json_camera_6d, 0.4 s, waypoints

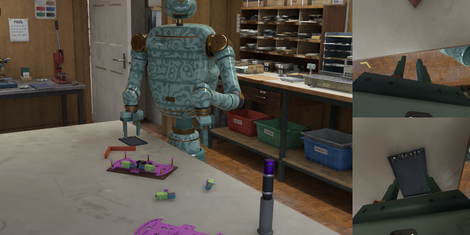R -229 85 2220, -1 97 23, 85 -11 52, 60. L 121 104 1844, 7 97 25, -13 -24 96, 28. Base. Camera 626, 1 -97 -23
{"right": {"position": [-0.229, 0.085, 2.220], "rotation": [-0.533, -0.196, 0.823, 0.846, -0.112, 0.521], "gripper": 0.060}, "left": {"position": [0.121, 0.104, 1.844], "rotation": [-0.989, 0.104, -0.109, -0.131, -0.235, 0.963], "gripper": 0.028}, "base": [0.000, 0.000, 0.000]}

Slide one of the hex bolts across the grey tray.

{"right": {"position": [-0.245, 0.065, 2.240], "rotation": [-0.532, -0.196, 0.824, 0.847, -0.113, 0.520], "gripper": 0.040}, "left": {"position": [0.121, 0.104, 1.844], "rotation": [-0.989, 0.104, -0.109, -0.131, -0.234, 0.963], "gripper": 0.028}, "base": [0.000, 0.000, 0.000]}
